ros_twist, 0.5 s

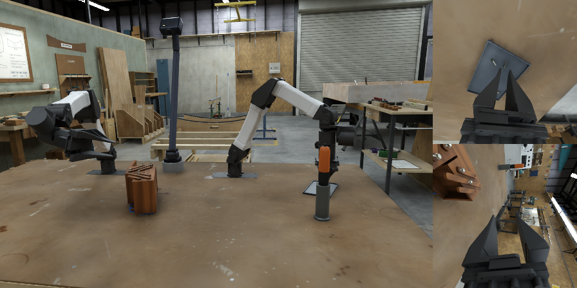R 499 -26 221, 3 97 -26, -13 26 96, 40. L 171 659 31, 2 2 -100, 6 100 2, 16. Camera 1331 450 419, -96 -17 -21, -17 99 -3

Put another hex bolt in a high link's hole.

right_twist: {linear: {x: 0.000, y: 0.000, z: 0.000}, angular: {x: 0.00, y: 0.00, z: 0.00}}
right_gripper: {position: 0.040}
left_twist: {linear: {x: -0.001, y: 0.003, z: -0.012}, angular: {x: -0.01, y: 0.01, z: -0.01}}
left_gripper: {position: 0.016}
